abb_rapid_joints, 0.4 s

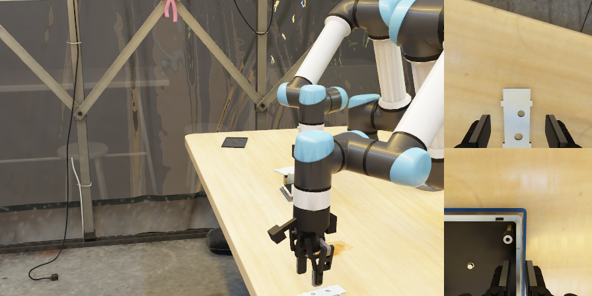R joints 38 24 107 131 90 40, 422 39 56, 1 1 -100, 3 100 1, 14. L joints -33 22 107 129 89 -18, 606 612 66, 0 -1 -100, 26 -97 1, 54. Camera 979 1712 656, -16 -95 -27, -99 17 -1
T_ROB_R: MoveAbsJ [38.5,23.7,107.1,131.0,89.9,40.0], vmax, fine, tool0;
T_ROB_R: g_MoveTo 14.0;
T_ROB_L: MoveAbsJ [-33.0,22.5,107.1,129.3,89.5,-17.9], vmax, fine, tool0;
T_ROB_L: g_MoveTo 53.5;

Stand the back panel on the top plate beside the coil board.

T_ROB_L: MoveAbsJ [-33.1,26.1,108.7,134.7,89.5,-18.1], vmax, fine, tool0;
T_ROB_L: g_MoveTo 49.1;
